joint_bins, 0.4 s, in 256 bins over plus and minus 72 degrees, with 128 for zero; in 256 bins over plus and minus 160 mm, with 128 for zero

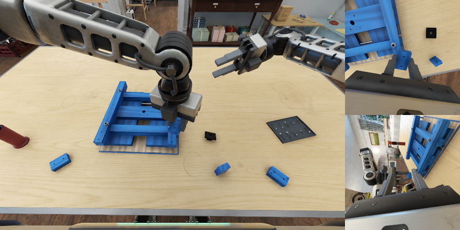R joints 80 45 -88 66 -18 84 -22, 486 -142 218, -28 93 -25, 34 -15 -93, 49. L joints 104 15 -105 113 -82 72 69, 334 -12 132, 2 -5 -100, -44 -90 4, 32. Torso joints 351. Base. Head 0 52. Camera 115 0 457, 61 0 -79, 0 -100 0

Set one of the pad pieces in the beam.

125 125 131 126 126 128 115 113 126 127 122 131 124 126 166 1 128 128 128 128 128 128
